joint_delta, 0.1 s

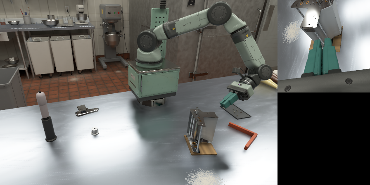R joints -45 60 -6 84 -39 80 -19, 434 153 170, 8 -84 -53, -98 2 -18, 6. Camera 975 -466 579, -84 32 -44, 35 94 1

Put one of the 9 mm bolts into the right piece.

R504509480495446526434494
